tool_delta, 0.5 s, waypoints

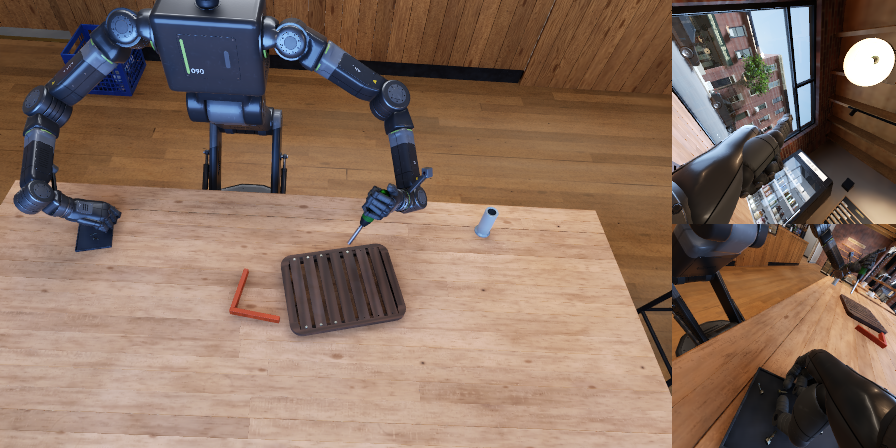R -618 1122 836, -2 98 20, 99 -1 14, 2, tips 18 34 106, 19 59 106, 7 43 74, -10 40 66, -21 39 60. L 114 862 779, -88 -47 8, -7 29 95, 0, tips 65 -95 79, 22 -35 69, 5 -32 66, -11 -28 60, -28 -39 73. Base. Camera 1881, 4 79 61, 100 -6 0

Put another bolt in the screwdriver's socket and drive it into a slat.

R500498505501500500498t500506498i500495499m500500494r500500494l501501496 L500499501500500500500t499499500i500498494m500496494r499498496l500500497 B500500500
